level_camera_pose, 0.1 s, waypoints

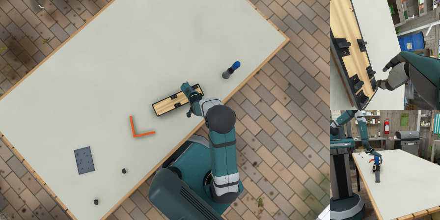R 152 1294 270, 33 89 31, -68 0 73, 19, tips 15 23 125, 15 71 125, 6 43 74. Base. Camera 1386, 1 99 11, 100 -1 0
R538823318533589531432500573019t500500500i500500500m500500500 B500500500

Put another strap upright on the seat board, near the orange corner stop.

R533823317533589531433500574019 B500500532
